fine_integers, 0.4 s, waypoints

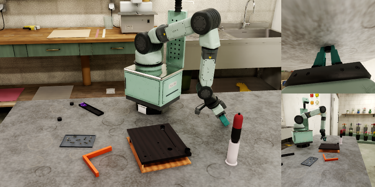R -74 411 18, -40 40 -82, -71 -71 0, 21. Camera 1141 840 712, -71 -58 -40, -63 78 0
-7424,41053,1784,-25844,10705,8106,2094

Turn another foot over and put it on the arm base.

-7349,40799,2904,-26027,10742,7769,14
